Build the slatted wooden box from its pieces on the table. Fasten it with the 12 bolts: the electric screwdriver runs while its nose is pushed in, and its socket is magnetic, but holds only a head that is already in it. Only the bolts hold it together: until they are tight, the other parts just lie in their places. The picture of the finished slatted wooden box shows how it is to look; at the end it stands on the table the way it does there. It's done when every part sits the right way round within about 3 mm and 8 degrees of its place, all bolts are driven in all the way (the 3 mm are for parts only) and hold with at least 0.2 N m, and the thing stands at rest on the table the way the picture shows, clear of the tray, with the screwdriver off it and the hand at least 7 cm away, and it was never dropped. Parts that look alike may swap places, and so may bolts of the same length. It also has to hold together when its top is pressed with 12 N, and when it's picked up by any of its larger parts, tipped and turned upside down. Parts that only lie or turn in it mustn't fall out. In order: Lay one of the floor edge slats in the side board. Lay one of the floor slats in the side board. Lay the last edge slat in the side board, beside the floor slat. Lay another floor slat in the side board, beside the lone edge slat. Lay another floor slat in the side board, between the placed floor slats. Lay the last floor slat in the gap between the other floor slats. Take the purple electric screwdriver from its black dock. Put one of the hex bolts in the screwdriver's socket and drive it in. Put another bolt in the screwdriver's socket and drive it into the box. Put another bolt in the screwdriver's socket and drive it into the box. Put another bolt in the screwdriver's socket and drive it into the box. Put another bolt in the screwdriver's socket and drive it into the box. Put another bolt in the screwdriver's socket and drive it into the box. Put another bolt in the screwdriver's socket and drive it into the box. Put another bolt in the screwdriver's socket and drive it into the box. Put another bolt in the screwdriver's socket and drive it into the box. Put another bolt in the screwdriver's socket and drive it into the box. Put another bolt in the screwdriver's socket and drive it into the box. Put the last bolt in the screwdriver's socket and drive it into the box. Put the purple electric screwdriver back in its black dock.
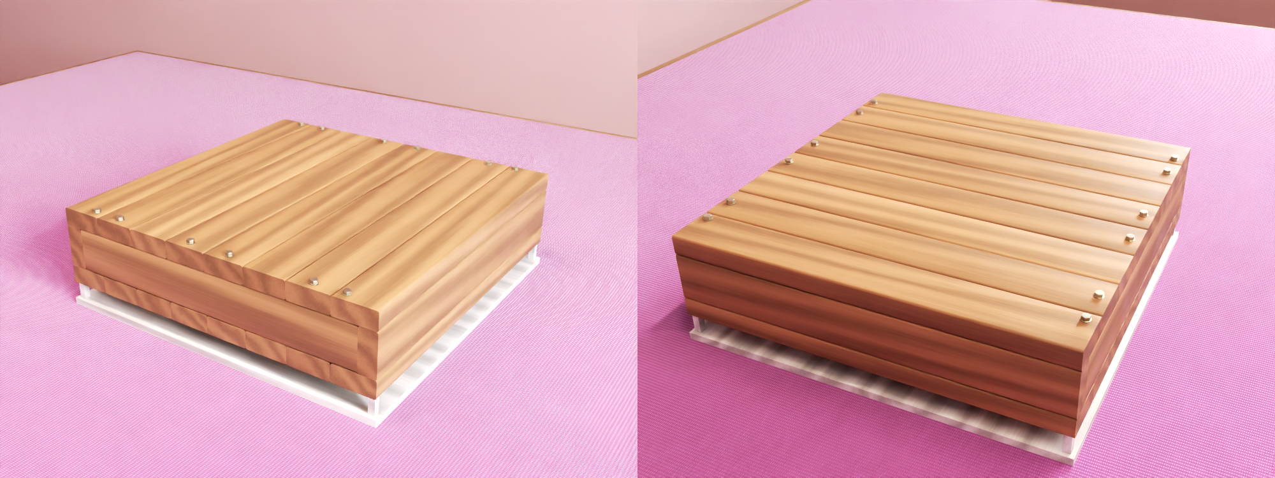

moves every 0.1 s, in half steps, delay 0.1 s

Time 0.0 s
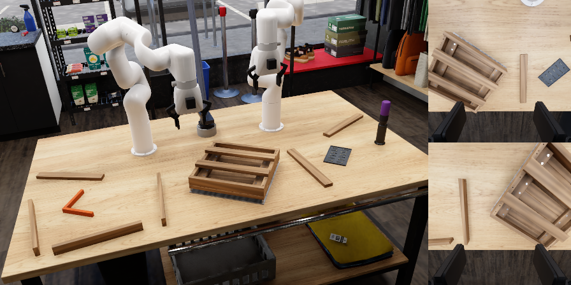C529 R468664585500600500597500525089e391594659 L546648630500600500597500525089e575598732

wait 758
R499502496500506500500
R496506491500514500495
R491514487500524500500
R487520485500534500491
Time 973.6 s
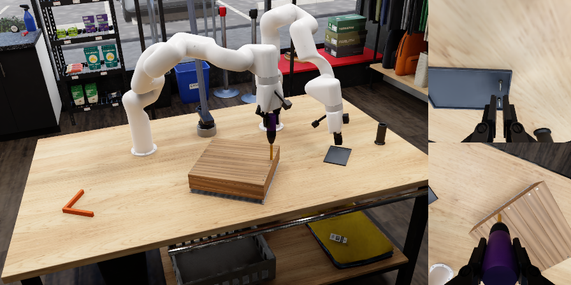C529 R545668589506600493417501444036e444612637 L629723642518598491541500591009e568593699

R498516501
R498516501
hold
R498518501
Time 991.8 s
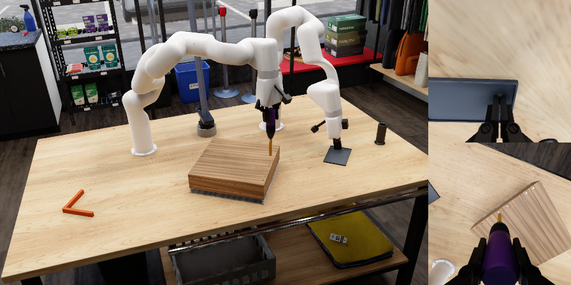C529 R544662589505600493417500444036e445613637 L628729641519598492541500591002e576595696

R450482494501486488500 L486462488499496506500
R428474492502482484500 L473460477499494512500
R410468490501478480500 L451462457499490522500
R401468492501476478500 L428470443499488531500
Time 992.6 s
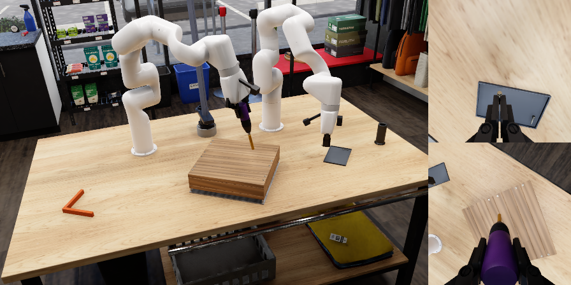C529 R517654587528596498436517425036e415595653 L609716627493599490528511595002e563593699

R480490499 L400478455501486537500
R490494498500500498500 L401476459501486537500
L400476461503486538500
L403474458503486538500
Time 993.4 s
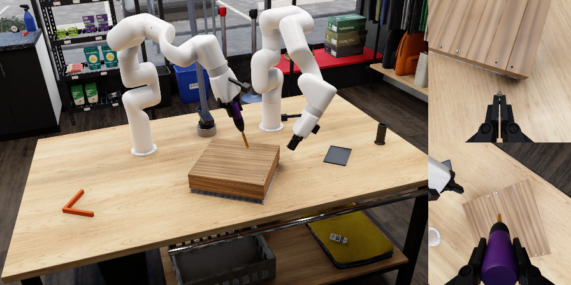C529 R511652586532595499440519423036e411593658 L567706607446584488501515599002e565594695

L409476453507488537500
L407478450509490537500
L411480451510490535500e537516460
L413480454508490533500
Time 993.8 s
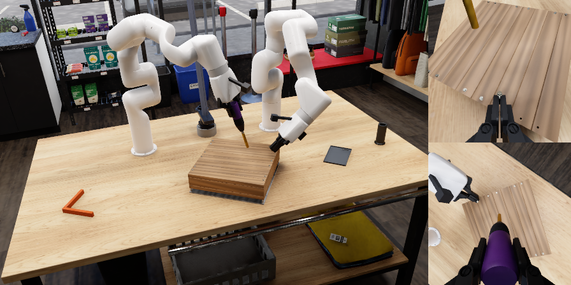C529 R511652586532595499440519423036e411593658 L547701598428568487489507599002e570595688

L428488466504492524500
L442498475502496515500
L458506486
L469508490501498502500
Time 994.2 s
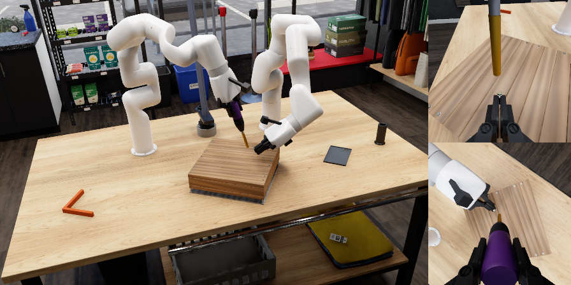C529 R511652586532595499440519423036e411593658 L531698590417554486484501599002e575598681

L481504495
hold
L502502500
hold
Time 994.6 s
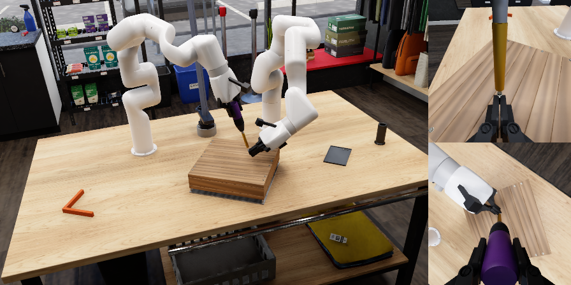C529 R511652586532595499440519423036e411593658 L527699589417554486483500599002e575599679

hold
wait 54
L498494500
L496486499
L496486499
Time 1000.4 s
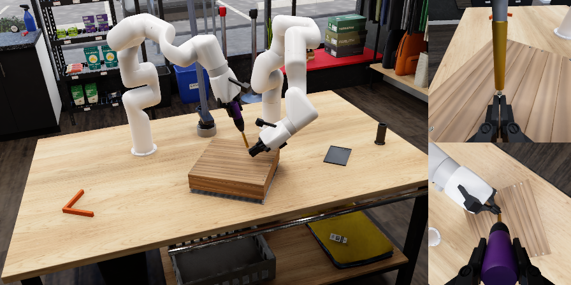C529 R511652586532595499440519423036e411593658 L527699589417554486483500599002e575599679

L498490500
hold
R500498500 L500496500
hold
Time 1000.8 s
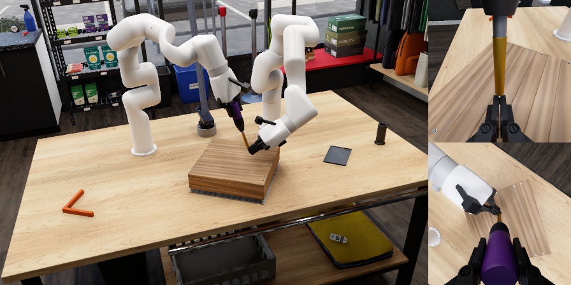C529 R511652586532595499440519423036e411593658 L526697589417554486483500599002e574598681

hold
hold
L500498498
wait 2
L500496500
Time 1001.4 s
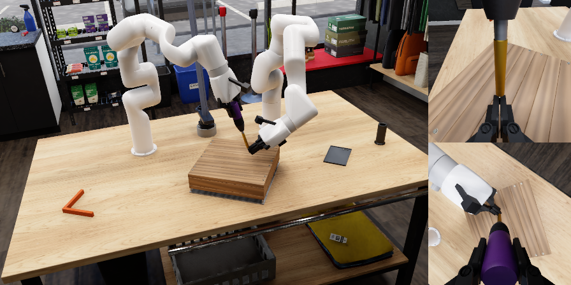C529 R511652586532595499440519423036e411593658 L526696588417554486483500599002e574598681

hold
L498496500
hold
hold
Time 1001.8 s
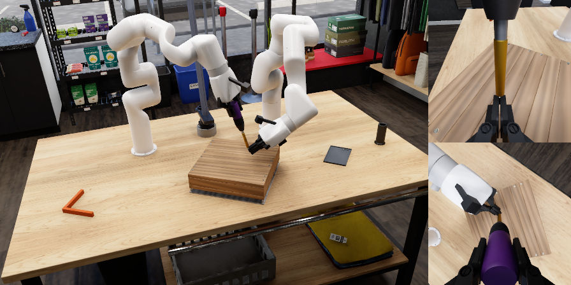C529 R511652586532595499440519423036e411593658 L526696588417554486483500599002e574598681

L500498500
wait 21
L500500500
L502504500
hold
L504502501
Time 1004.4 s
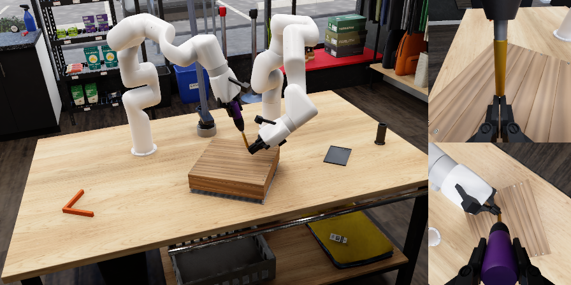C529 R511652586532595499440519423036e411593658 L526696588417554486483500599002e574598681

L502500500
hold
L500498500
hold
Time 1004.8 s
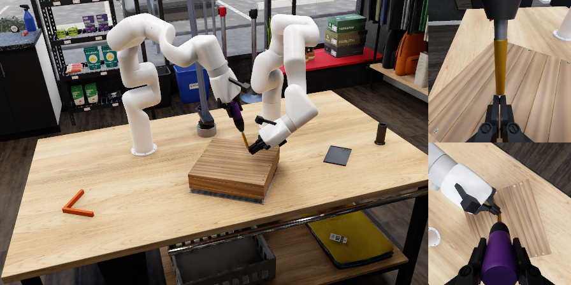C529 R511652586532595499440519423036e411593658 L526696588417554486483500599002e574598681

L500496502
R500498500
hold
L500500500
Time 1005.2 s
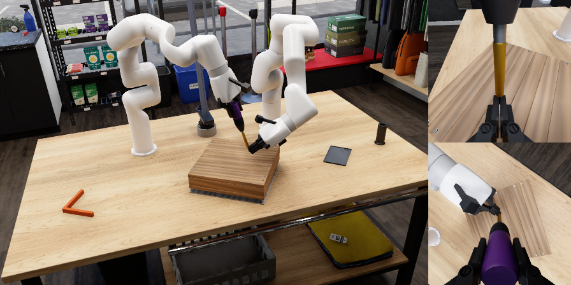C529 R511652586532595499440519423036e411593658 L526696589417554486483500599002e574598681

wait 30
L500502500500500500514
L500502500500500500505
hold
hold
hold
hold
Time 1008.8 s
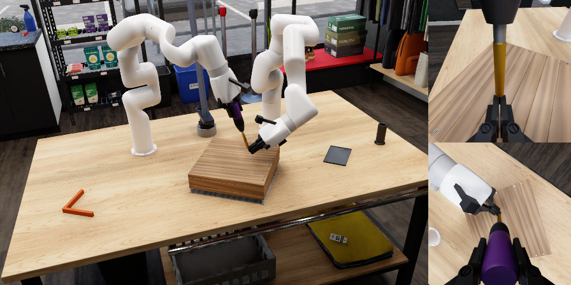C529 R511652586532595499440519423036e411593657 L526696589417554486483500599002e574598681

hold
hold
L502498500
L514496501
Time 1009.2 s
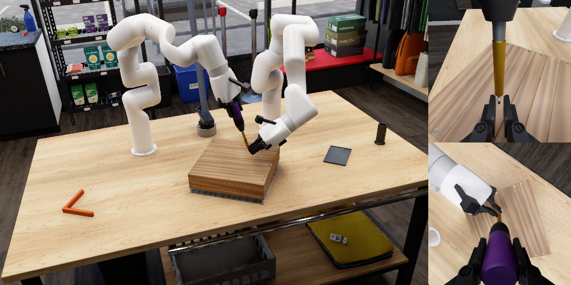C529 R511652586532595499440519423036e411593658 L526696589417554486483500599011e574598681

L528492503
L544488507
L550486512499502498500
L567494519498502491500
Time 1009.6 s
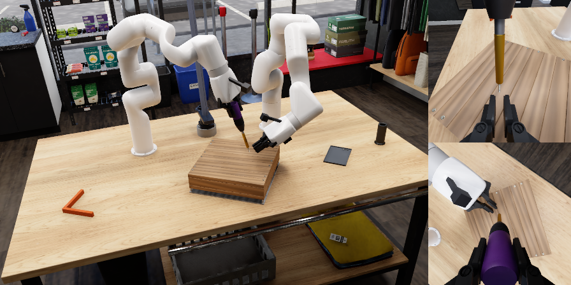C529 R511652586532595499440519423036e411593657 L533694590417554486483500599011e574598683

R504498501 L584502527496504483500
R515500508500500502500 L590510535494506474500
R531502518499500506500 L595516540494508466500
R554504530498500510500 L595520542495510464500
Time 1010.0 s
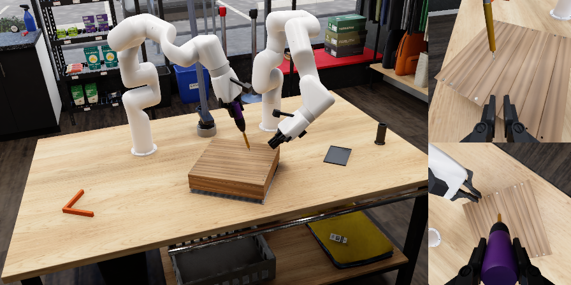C529 R513653587531595499439519423036e412594657 L550695596425565486486506599011e571595688

R573502537497500512500 L594522544495510464503
R587506546499500514500 L598524545496510464500
R591506549496500516500 L597522540496510464500
R592508552496500517500 L600520539496512464500
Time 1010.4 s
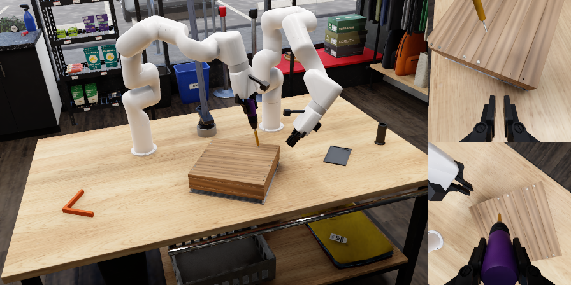C529 R528654595522598497438512423036e420596650 L570699605443581488496512599014e567594694

R592512554498500518500 L598520537496512464496
R586510546497500514500 L599522533498512465500
R576510535497500512500 L605524534499512463500
R552514525498500508500 L602524537498512465500
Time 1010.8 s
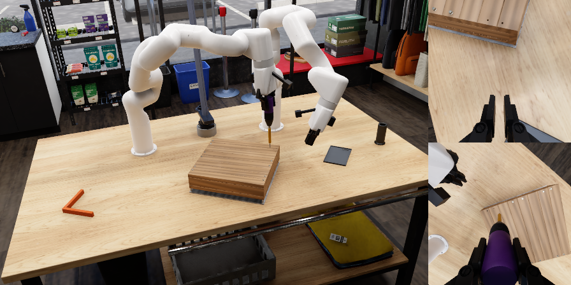C529 R546657605510599495437502423036e437606641 L591704612464593489507514599009e565593697

R526518511 L597520542498512465500
R510512500 L597520549500512465500
L592522552500512465500
L594524554503512464500
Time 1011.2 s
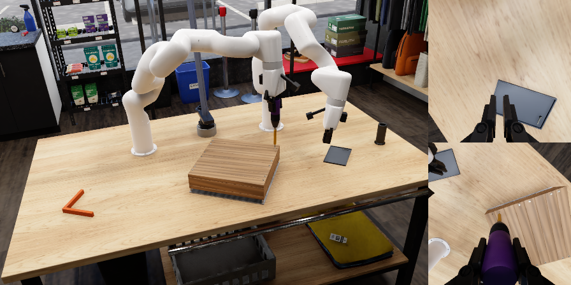C529 R551660608507600495436500423036e446612640 L611708621486599491519512597010e565593698

L592524554503512464500
L588528553502512466500
L585536556504510468500
R500498500 L560542540502508474500
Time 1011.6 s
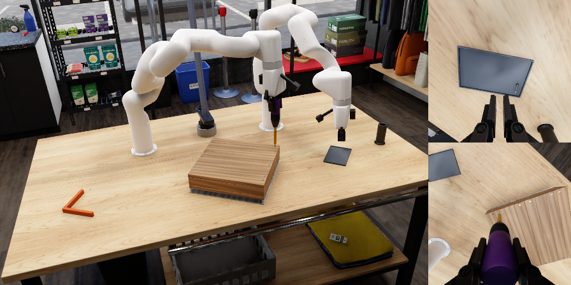C529 R551660608507600495436500423036e446612641 L631714633509599493530504595010e566593699

L538544522500506482500
L517542508
L507534504
hold
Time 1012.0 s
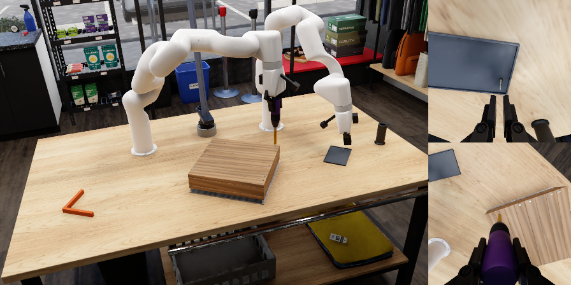C529 R551660608507600495437500423036e446612640 L638722637519598493533500594010e574594696

L500506500
hold
hold
hold
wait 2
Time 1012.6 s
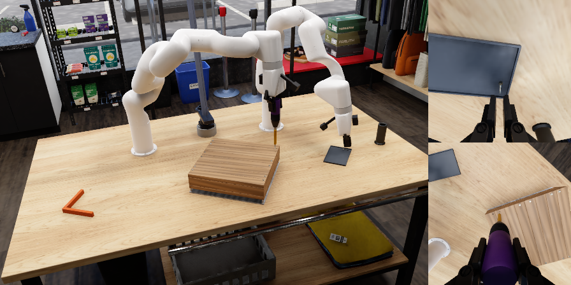C529 R551660608507600495437500423036e446612640 L638724637520598493533500594010e576595696

hold
hold
hold
hold
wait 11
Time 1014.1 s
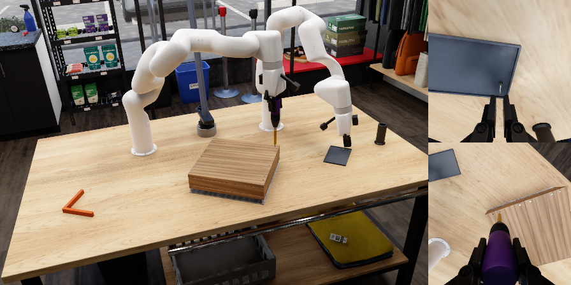C529 R551660608507600495437500423036e446612640 L638724637520598493533500594010e576595696

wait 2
R500500498
R501504496
R501508496
R499506498
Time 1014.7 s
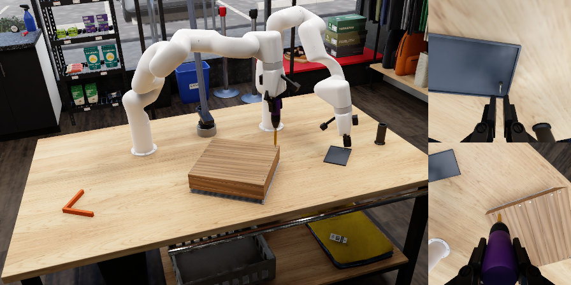C529 R552661607507600495437500423036e446612640 L638724637520598493533500594010e576595696

R498502500
R500500500
hold
hold
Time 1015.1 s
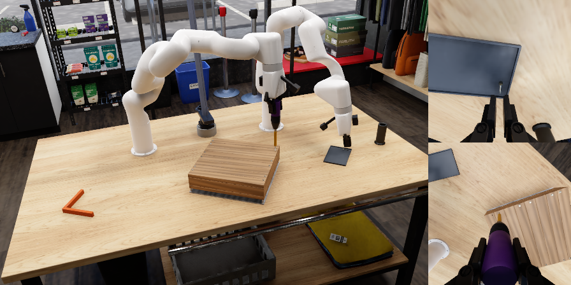C529 R552662607507600495436500423036e446612640 L638724637520598493533500594010e576595696

R500498500
hold
R499498498
hold
hold
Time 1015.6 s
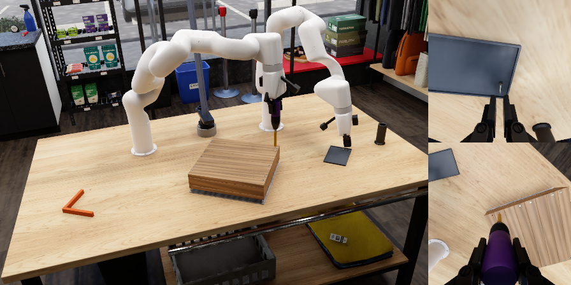C529 R552662607507600495437500423036e446612640 L638724637520598493533500594010e576595696

hold
hold
hold
hold
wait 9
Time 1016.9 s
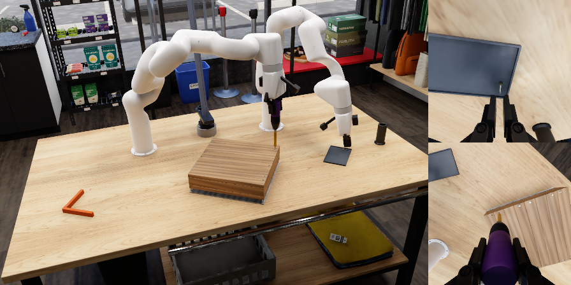C529 R551662607507600495437500423036e446612640 L638724637520598493533500594010e576595696

hold
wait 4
R502498500
hold
R501498502
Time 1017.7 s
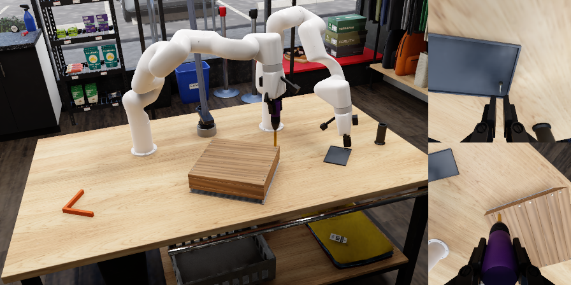C529 R552662607507600495436500423036e446612640 L638724637520598493533500594010e576595696

hold
hold
R500498500
hold
hold
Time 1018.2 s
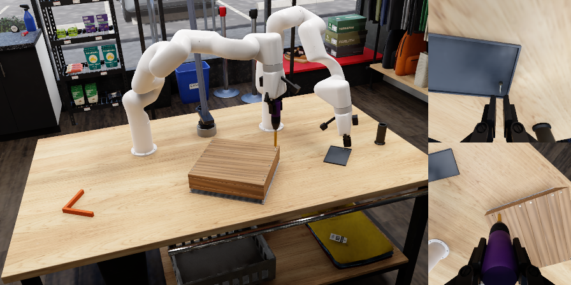C529 R552662607507600495437500423036e446612640 L638724637520598493533500594010e576595696

hold
hold
hold
hold
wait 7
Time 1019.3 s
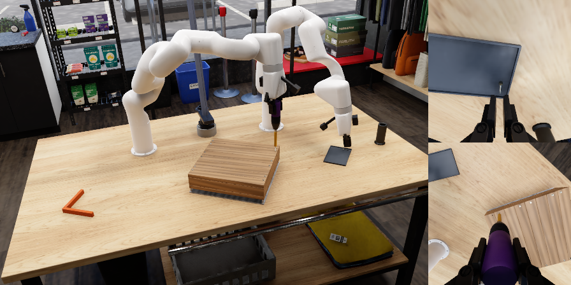C529 R552662607507600495437500423036e446612640 L638724637520598493533500594010e576595696

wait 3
R500500500
R500506500
R500510500
R500512500
